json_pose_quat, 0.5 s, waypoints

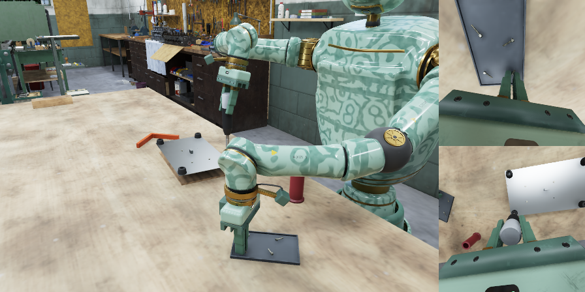R 481 -189 985, 26 0 -96, 0 -100 0, 31. L 643 158 775, 0 1 -100, 81 58 0, 6. Base. Camera 958 655 1251, -44 -82 -37, -88 48 -2
{"right": {"position": [0.481, -0.189, 0.985], "rotation": [0.001, -0.991, 0.000, -0.134], "gripper": 0.031}, "left": {"position": [0.643, 0.158, 0.775], "rotation": [0.004, -0.456, -0.890, -0.004], "gripper": 0.006}, "base": [0.000, 0.000, 0.000]}

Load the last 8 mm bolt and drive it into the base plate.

{"right": {"position": [0.481, -0.188, 0.986], "gripper": 0.000}, "left": {"position": [0.639, 0.157, 0.775], "rotation": [0.002, -0.244, -0.970, -0.004]}}
